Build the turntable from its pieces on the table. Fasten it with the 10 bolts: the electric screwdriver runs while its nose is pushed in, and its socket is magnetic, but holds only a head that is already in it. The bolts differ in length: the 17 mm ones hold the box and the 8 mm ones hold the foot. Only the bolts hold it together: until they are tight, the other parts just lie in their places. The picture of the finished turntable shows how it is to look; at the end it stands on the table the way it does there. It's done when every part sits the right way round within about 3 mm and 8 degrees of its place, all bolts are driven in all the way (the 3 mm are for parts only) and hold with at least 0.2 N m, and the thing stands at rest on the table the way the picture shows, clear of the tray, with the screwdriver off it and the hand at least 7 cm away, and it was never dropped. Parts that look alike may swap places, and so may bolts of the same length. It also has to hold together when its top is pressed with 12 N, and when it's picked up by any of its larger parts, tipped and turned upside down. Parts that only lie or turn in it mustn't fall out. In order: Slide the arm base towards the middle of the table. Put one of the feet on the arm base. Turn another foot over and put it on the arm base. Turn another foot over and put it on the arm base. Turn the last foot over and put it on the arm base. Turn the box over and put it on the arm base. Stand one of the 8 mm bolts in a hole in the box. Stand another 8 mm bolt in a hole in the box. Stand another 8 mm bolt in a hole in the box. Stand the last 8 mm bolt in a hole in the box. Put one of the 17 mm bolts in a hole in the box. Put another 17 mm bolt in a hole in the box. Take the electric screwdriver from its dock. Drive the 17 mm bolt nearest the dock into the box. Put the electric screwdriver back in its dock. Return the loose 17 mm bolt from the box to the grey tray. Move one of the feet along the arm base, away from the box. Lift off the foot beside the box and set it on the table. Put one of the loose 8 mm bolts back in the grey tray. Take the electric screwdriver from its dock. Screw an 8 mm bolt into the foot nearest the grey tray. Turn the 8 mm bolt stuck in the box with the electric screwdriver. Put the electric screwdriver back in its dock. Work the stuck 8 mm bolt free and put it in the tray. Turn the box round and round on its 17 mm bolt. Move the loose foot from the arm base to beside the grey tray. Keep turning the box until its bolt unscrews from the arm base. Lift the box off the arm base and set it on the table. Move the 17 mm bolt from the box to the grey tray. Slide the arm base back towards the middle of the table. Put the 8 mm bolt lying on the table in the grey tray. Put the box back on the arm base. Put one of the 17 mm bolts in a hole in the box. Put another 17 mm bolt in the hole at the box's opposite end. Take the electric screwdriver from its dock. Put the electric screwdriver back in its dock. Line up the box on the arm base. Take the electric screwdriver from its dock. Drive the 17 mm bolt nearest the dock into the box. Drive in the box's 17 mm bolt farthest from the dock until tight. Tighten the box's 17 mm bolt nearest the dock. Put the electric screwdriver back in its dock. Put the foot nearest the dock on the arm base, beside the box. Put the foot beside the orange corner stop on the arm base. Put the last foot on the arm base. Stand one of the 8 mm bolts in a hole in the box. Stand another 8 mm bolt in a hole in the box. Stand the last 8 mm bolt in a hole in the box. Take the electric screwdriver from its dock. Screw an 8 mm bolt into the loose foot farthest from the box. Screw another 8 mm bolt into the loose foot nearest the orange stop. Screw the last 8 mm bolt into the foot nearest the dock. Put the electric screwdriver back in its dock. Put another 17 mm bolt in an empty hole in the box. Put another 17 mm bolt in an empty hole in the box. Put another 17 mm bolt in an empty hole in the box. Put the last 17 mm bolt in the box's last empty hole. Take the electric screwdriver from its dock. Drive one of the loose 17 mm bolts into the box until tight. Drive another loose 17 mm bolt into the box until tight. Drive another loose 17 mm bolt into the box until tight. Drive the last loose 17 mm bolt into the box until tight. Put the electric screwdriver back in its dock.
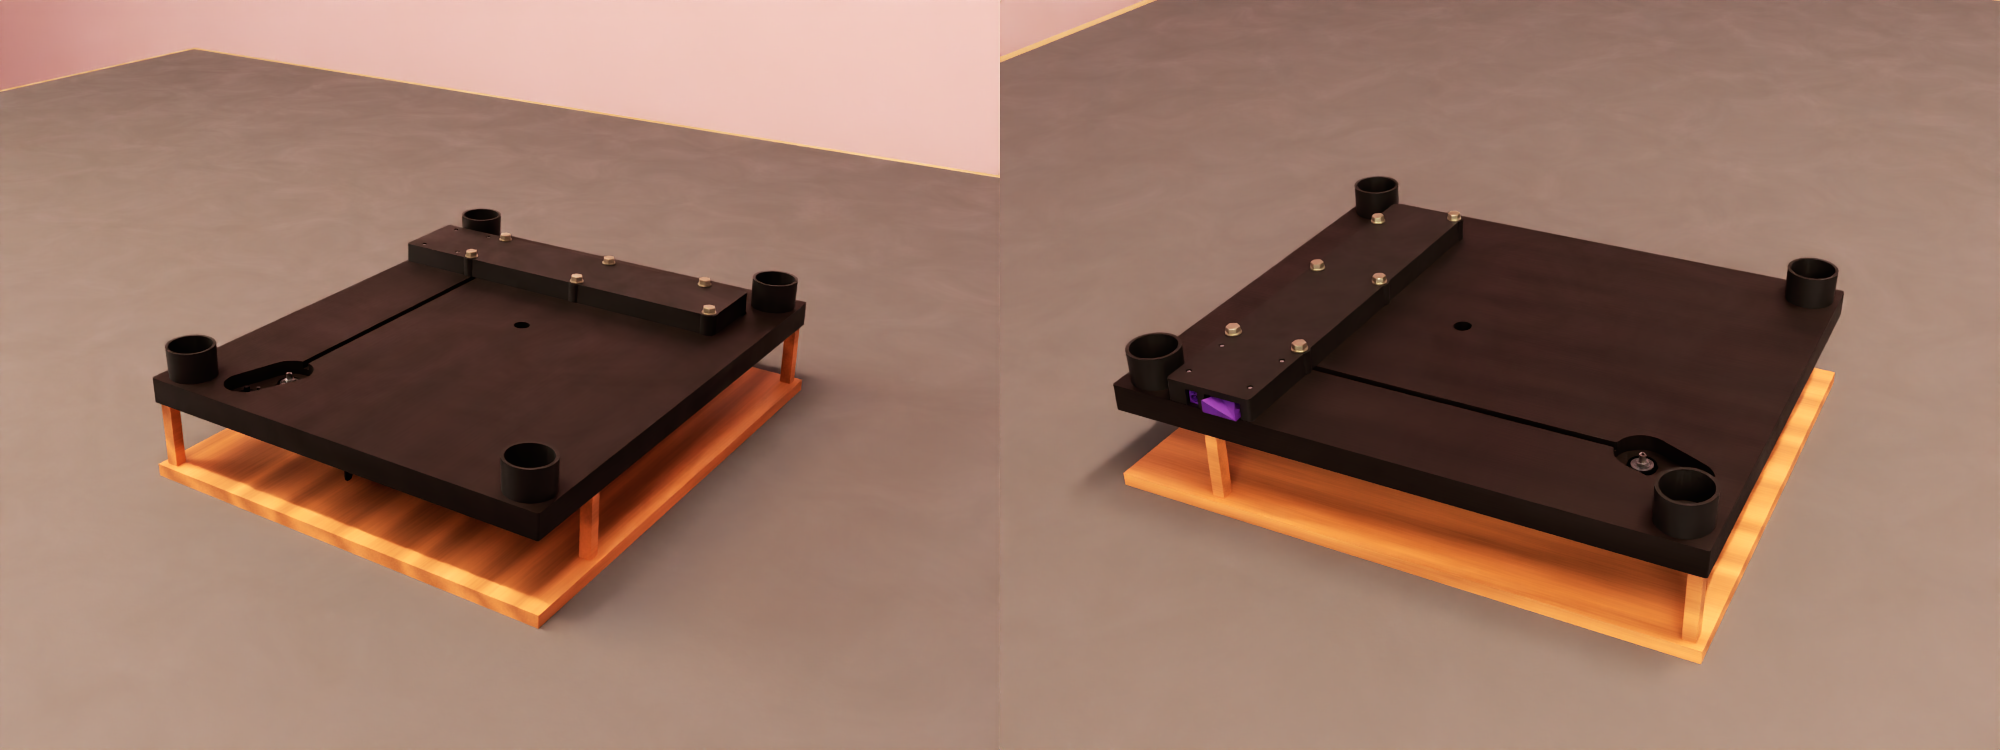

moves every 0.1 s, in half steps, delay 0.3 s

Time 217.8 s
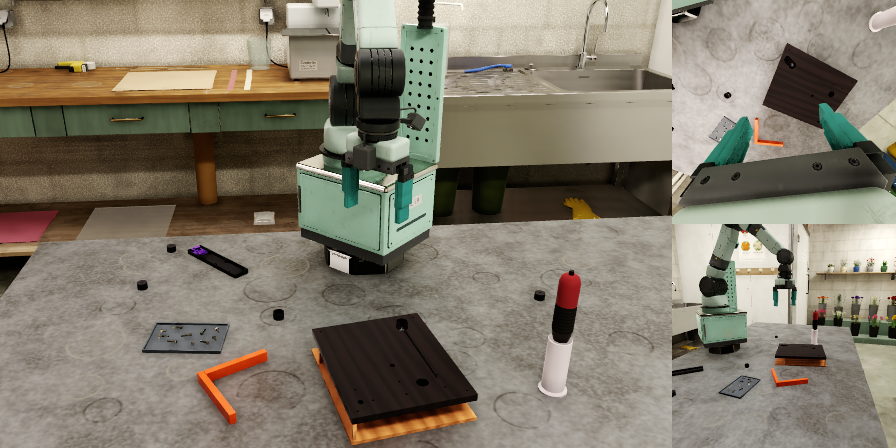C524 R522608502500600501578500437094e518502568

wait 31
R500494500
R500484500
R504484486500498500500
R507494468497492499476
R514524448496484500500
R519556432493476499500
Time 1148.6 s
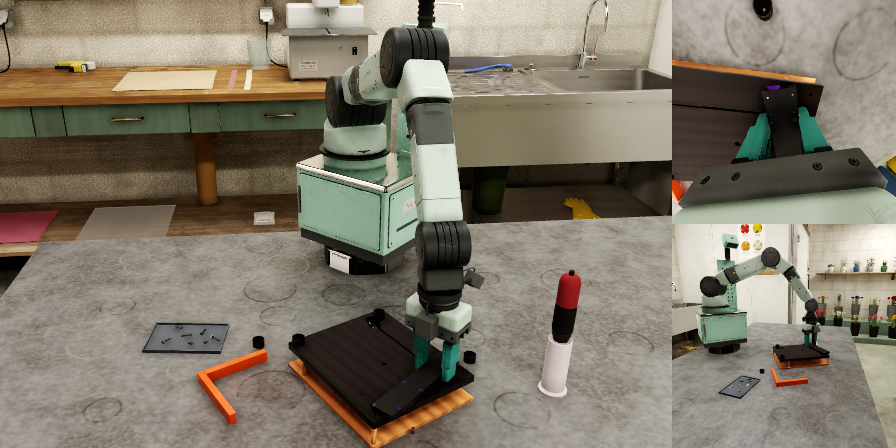C524 R546667471501600500579499438041e538548527

hold
hold
hold
hold
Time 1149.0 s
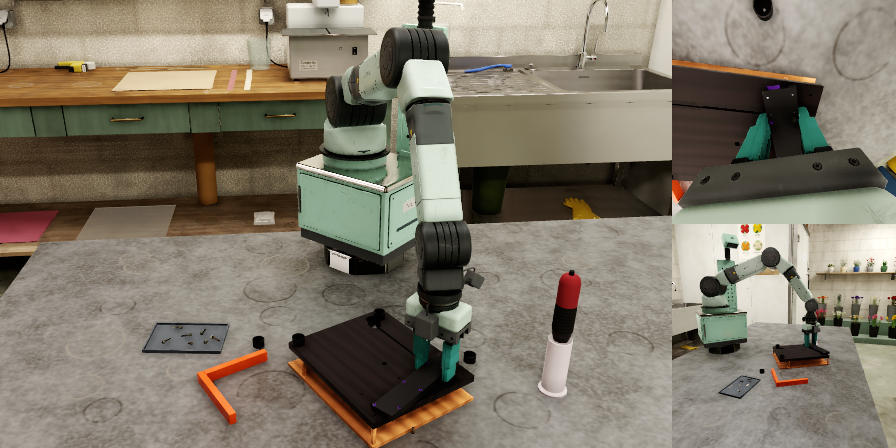C524 R547667471501600500579499439041e538548527

hold
hold
hold
hold
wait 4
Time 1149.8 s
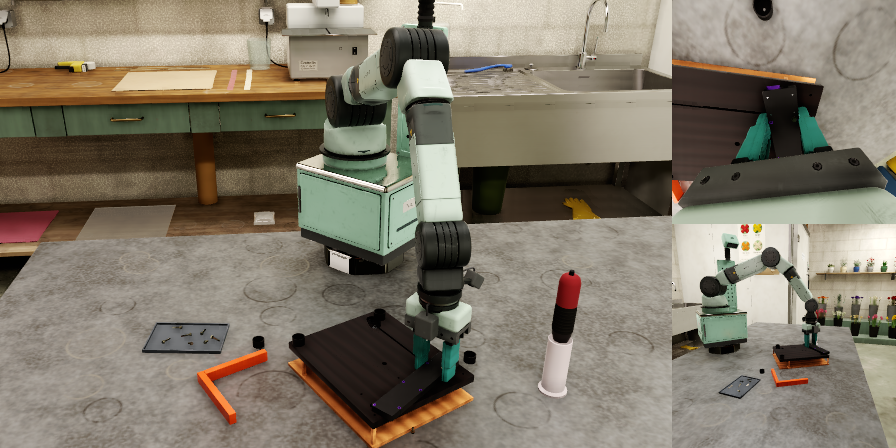C524 R546667471501600500579499439041e538548527

hold
hold
hold
hold
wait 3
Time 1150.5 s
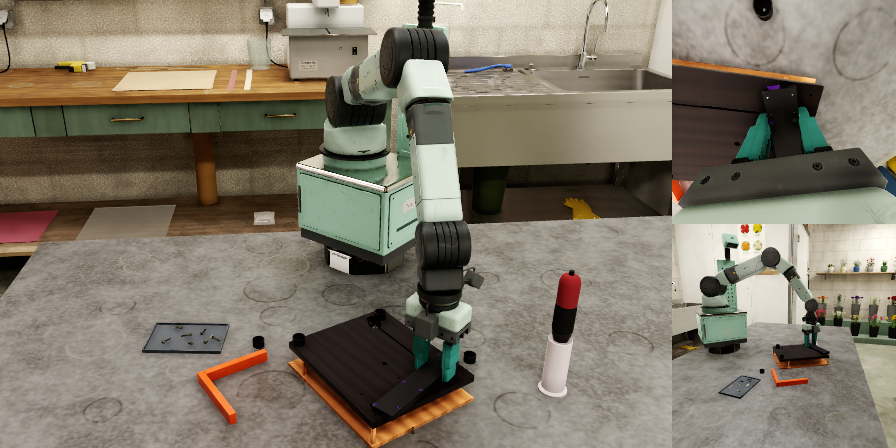C524 R546667471501600500579499438041e538548527

hold
hold
hold
hold
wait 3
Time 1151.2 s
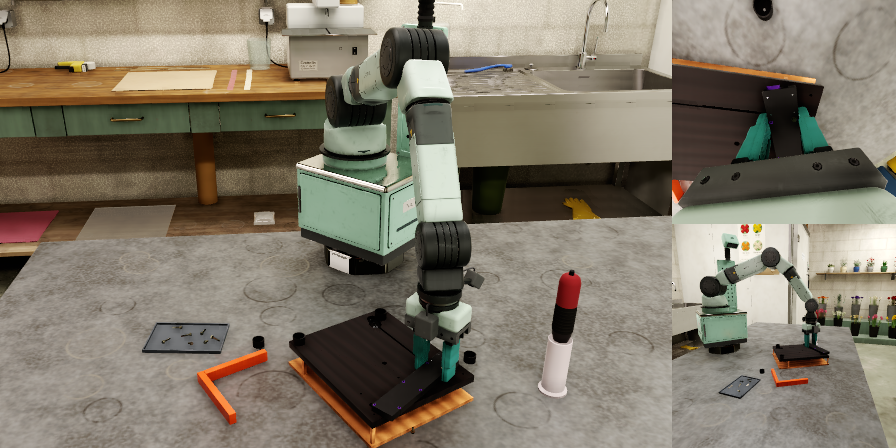C524 R546667471501600500579499438041e538548527

hold
hold
hold
hold
hold
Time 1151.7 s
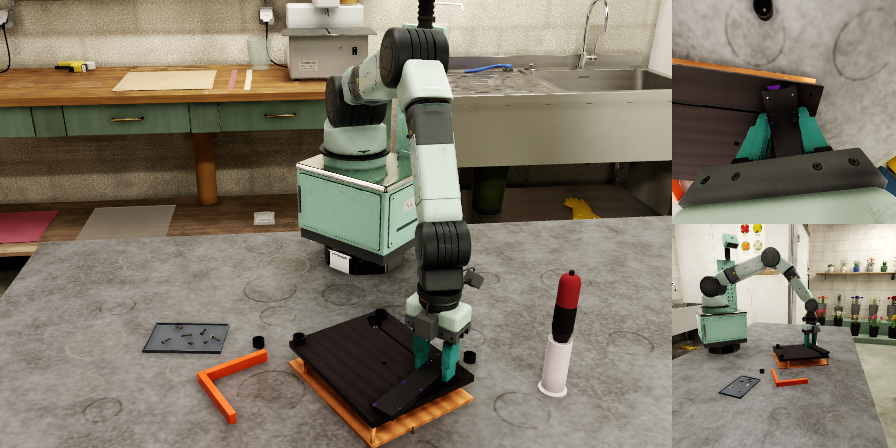C524 R547667471501600500579499438041e538548527

hold
hold
hold
hold
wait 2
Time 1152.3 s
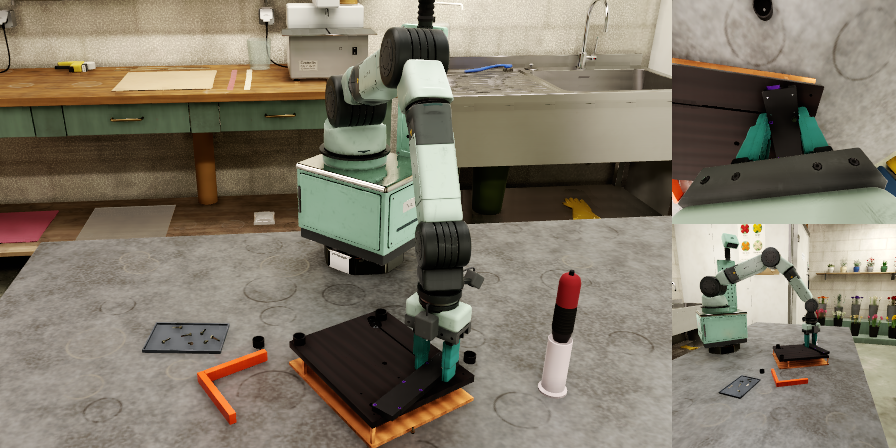C524 R546667471501600500579499438041e538548527

R500498500502504503500
R500498500502512503500
R501498502502516503500
R499498503503518501500
R499498503503520501500
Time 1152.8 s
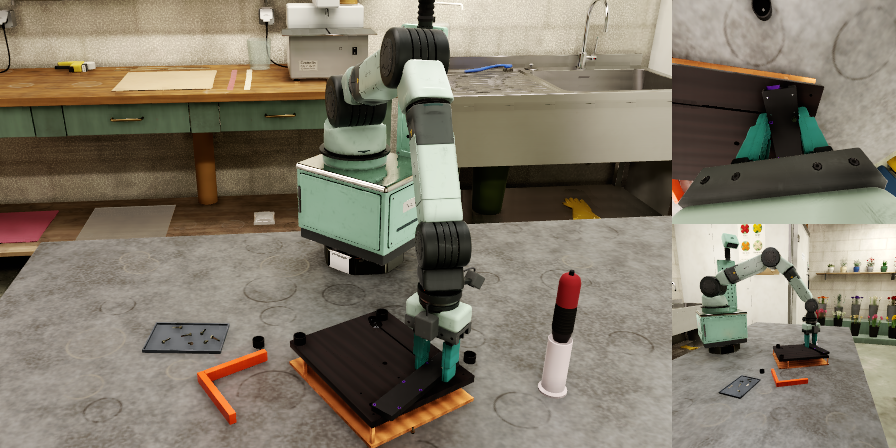C524 R547667471501600500577499436041e538549527

R499498503501520502500
R500498504502520503500
R502498503501520502500
R501498502503520501500
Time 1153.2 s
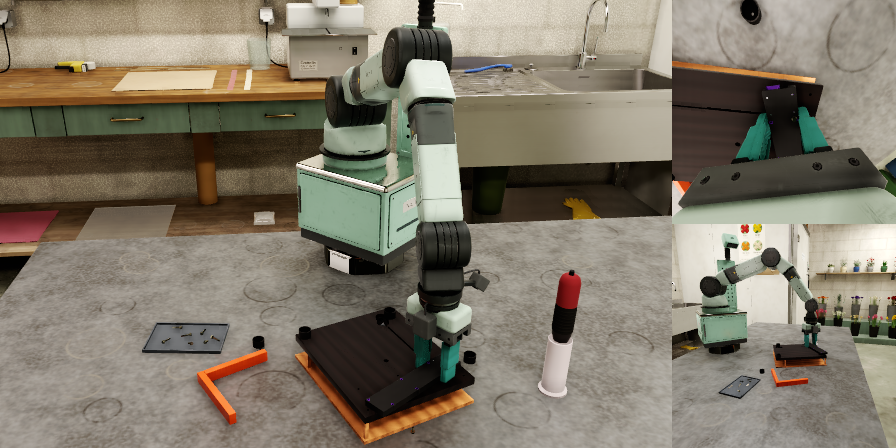C524 R547667471501600500568499427041e539549527

R499498503503520501500
R499498503503520501500
R499498503501520502500
R501498502501516502500
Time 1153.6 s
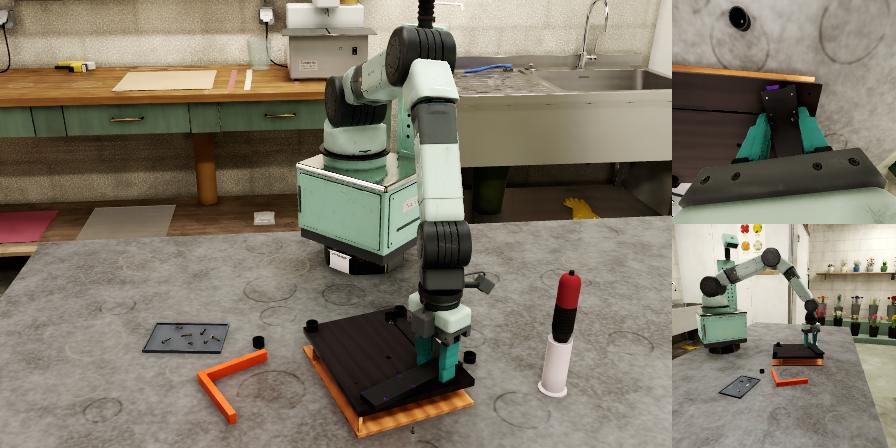C524 R547667472501600500559500419041e541549527

hold
hold
hold
hold
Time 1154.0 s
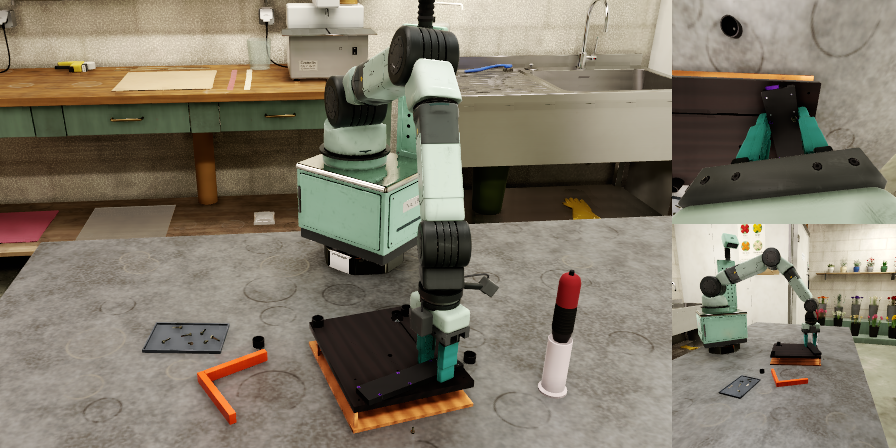C524 R547667472501600500551500414041e542549528

hold
hold
hold
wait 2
R500498500503500501500
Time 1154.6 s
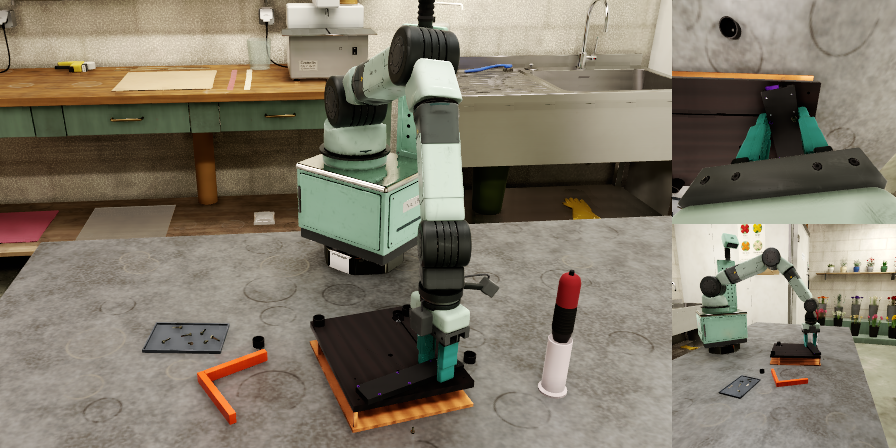C524 R547667472501600500550499414041e542548528

hold
hold
hold
hold
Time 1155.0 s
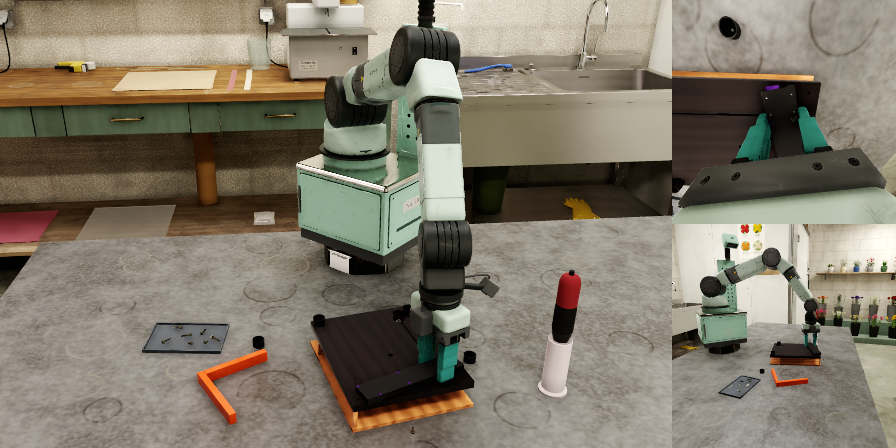C524 R547667472500600500550500413041e542549528

hold
hold
hold
hold
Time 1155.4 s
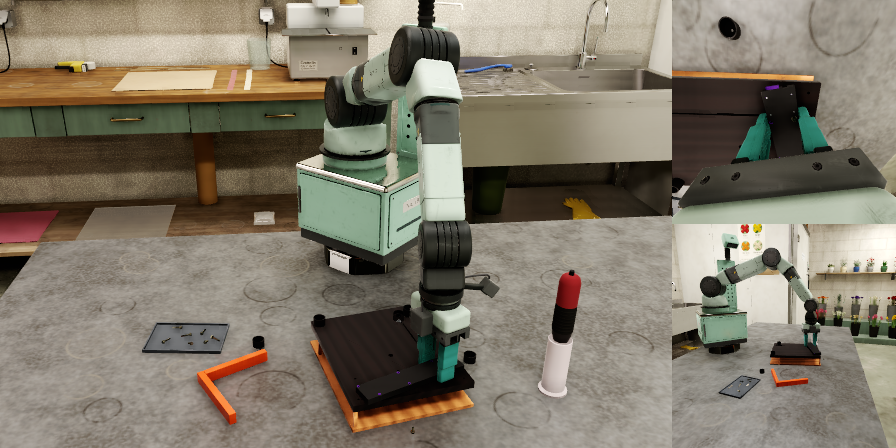C524 R547667472501600500550500413041e542549528

hold
hold
hold
hold
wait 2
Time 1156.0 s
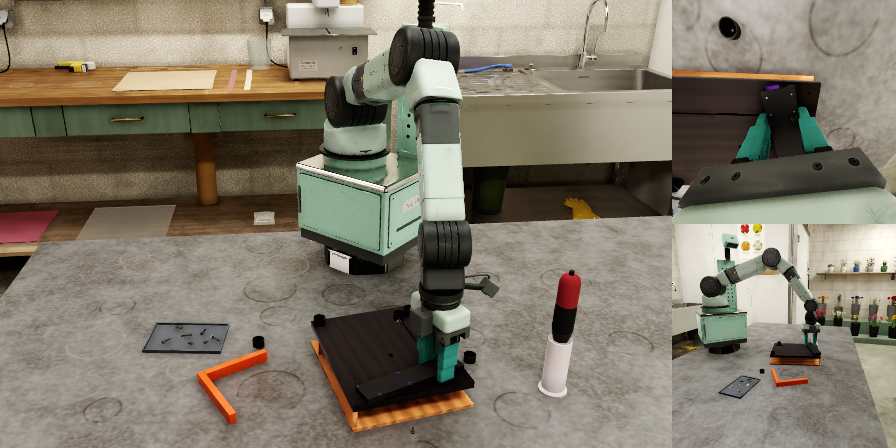C524 R547667472501600500550500413041e542549528

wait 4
R499500503
R499502503
R499504503
hold
hold
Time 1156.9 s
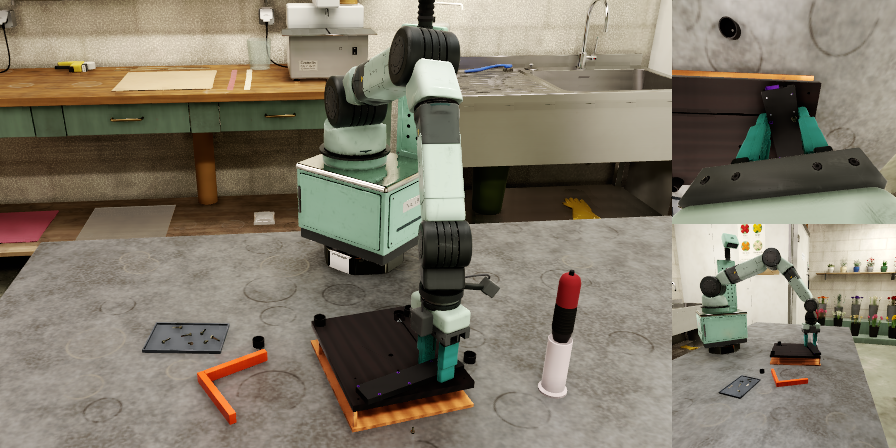C524 R547667472501600500550500413041e542549528

hold
hold
hold
hold
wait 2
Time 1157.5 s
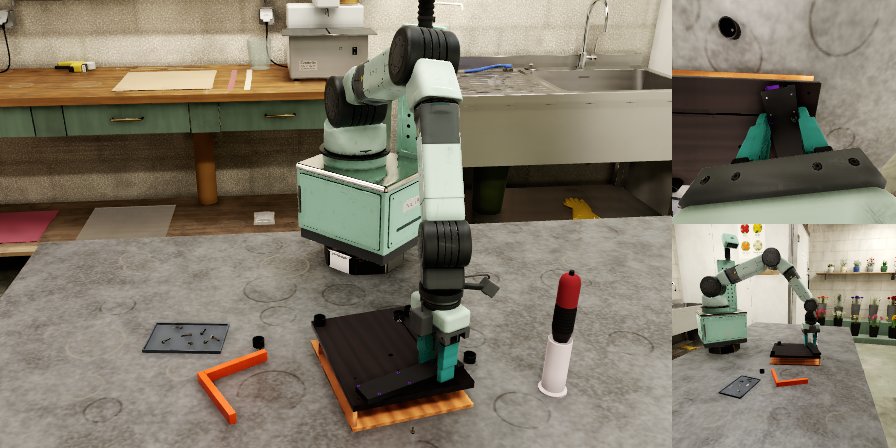C524 R547667472501600500550500414041e542549528

hold
hold
R500506500
R500508500
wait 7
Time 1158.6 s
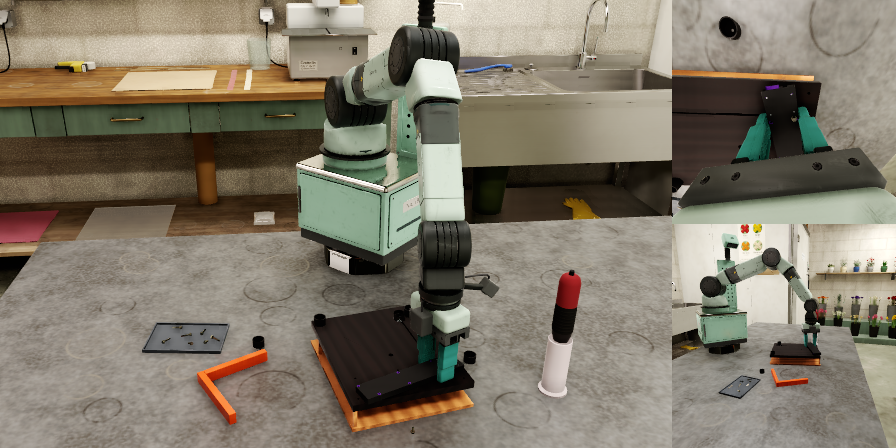C524 R547667472501600500550500414041e542549528

R500508500
hold
hold
hold
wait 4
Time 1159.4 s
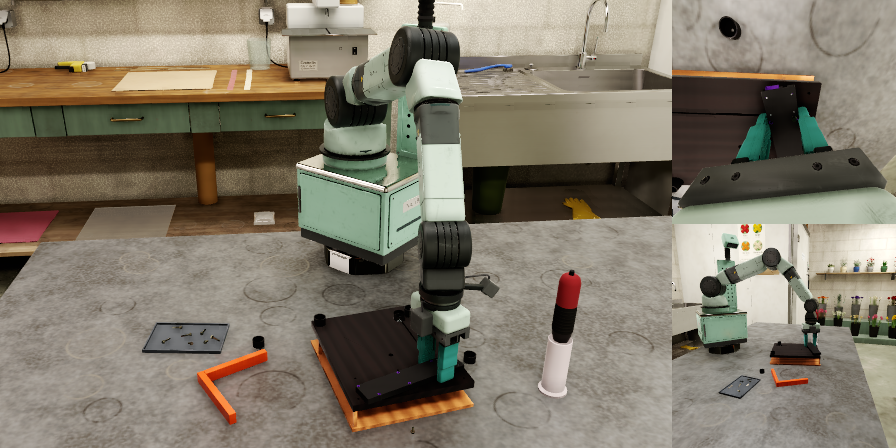C524 R547667472501600500550500414041e542549528

hold
hold
hold
hold
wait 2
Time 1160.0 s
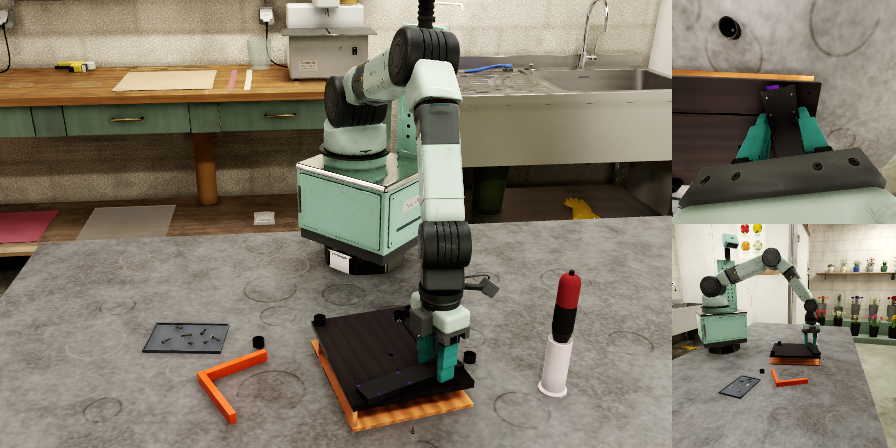C524 R547667472501600500550500414041e542549528

hold
hold
hold
hold
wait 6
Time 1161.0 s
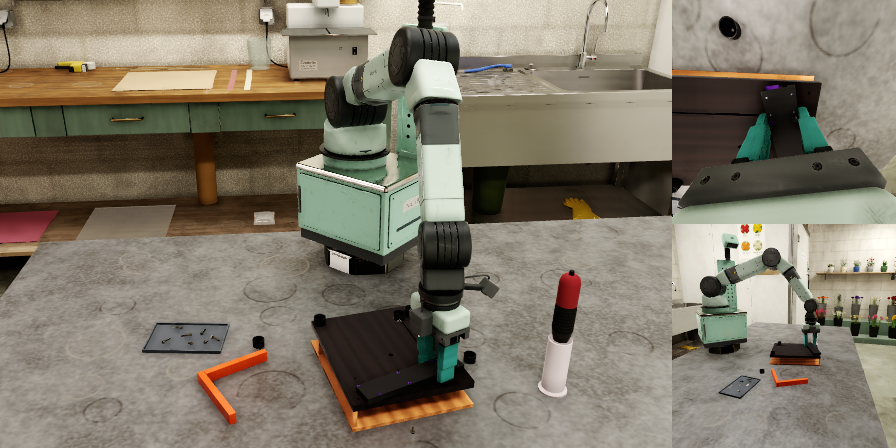C524 R547667472501600500550500414041e542549528

hold
hold
hold
hold
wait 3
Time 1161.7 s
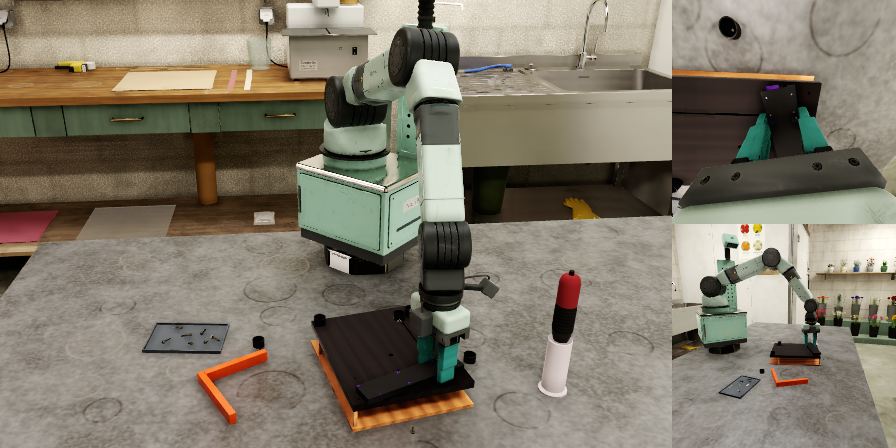C524 R547667472501600500550500414041e542549528

R500508500
R500510500
R500512500
hold
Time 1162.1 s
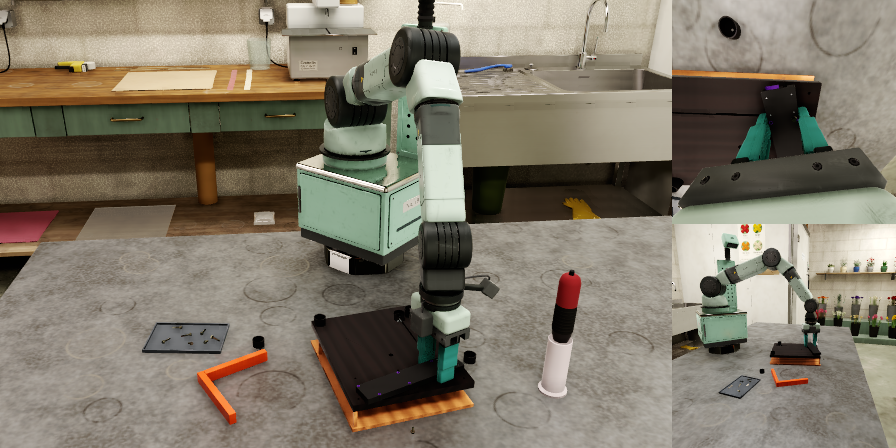C524 R547667472500600500550500413041e542549528

hold
hold
hold
hold
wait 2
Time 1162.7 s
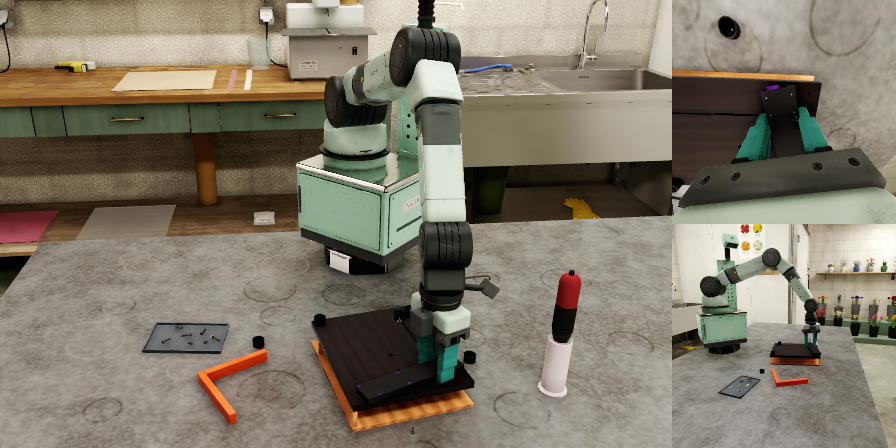C524 R547667472500600500550500413041e542549528

hold
hold
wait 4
R498512501
hold
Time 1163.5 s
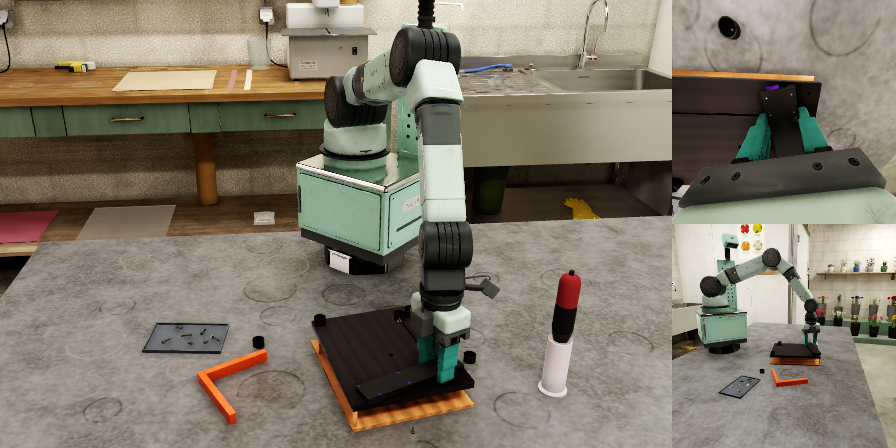C524 R547667472500600500550500414041e542549528

hold
hold
hold
hold
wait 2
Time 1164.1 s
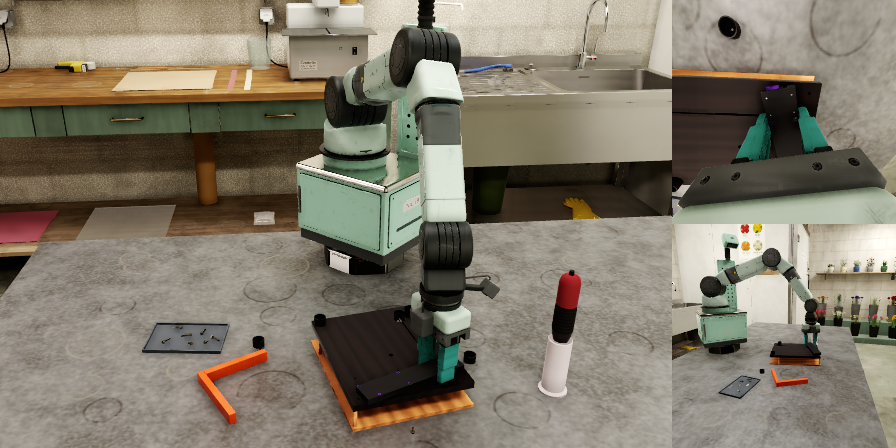C524 R547667472500600500550500414041e542549528

hold
hold
hold
hold
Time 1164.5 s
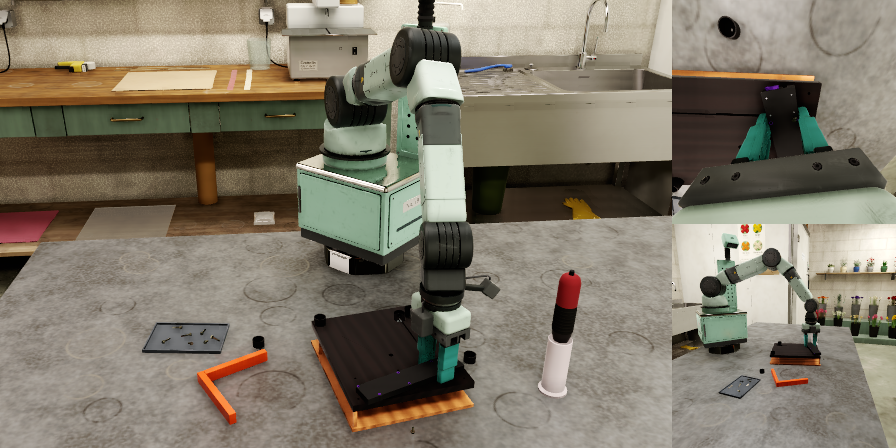C524 R547667472500600500550500414041e542549528

R498512501502498499500
R498512501503494501500
R497512499503490501500
R497512499503486501500
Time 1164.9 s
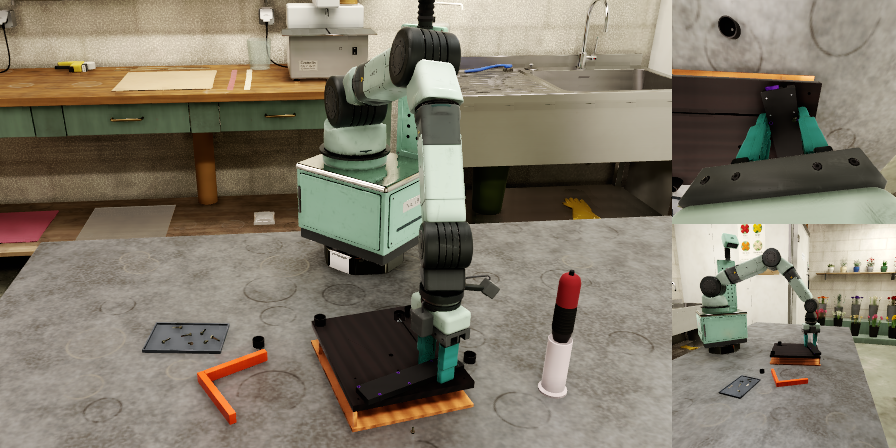C524 R547667472500600500551500414041e542549528

R497512499503484501500
R497512499501482502500
R497512499501480502500
R497512499503480501500
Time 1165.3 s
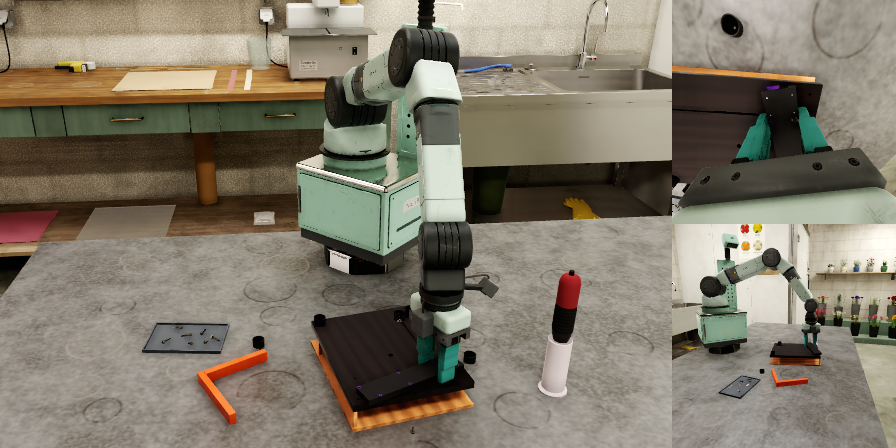C524 R547667472501600500556500417041e542549527

R496512497501478502500
R496512500501480502500
R496512500503480501500
hold
